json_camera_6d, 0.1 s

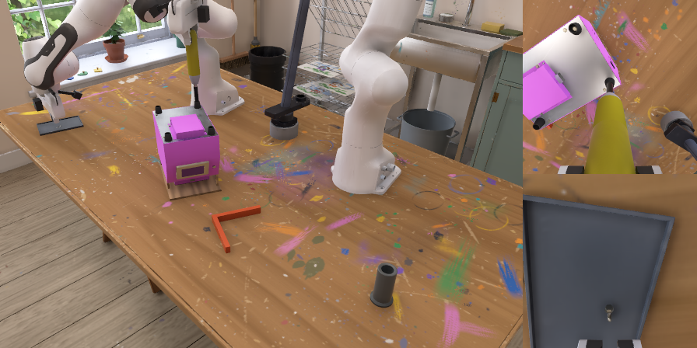R -735 -199 1595, -1 85 53, 61 43 -67, 10. L -191 -371 1218, 1 84 54, 21 -53 82, 34. Camera 735, 0 -84 -54
{"right": {"position": [-0.735, -0.199, 1.595], "rotation": [0.794, -0.320, 0.517, 0.608, 0.426, -0.670], "gripper": 0.010}, "left": {"position": [-0.191, -0.371, 1.218], "rotation": [-0.978, -0.107, 0.181, 0.211, -0.529, 0.822], "gripper": 0.034}}

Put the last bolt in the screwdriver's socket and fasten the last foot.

{"right": {"position": [-0.735, -0.199, 1.595], "rotation": [0.794, -0.320, 0.517, 0.608, 0.426, -0.670], "gripper": 0.009}, "left": {"position": [-0.190, -0.368, 1.219], "rotation": [-0.978, -0.101, 0.185, 0.210, -0.526, 0.824], "gripper": 0.000}}
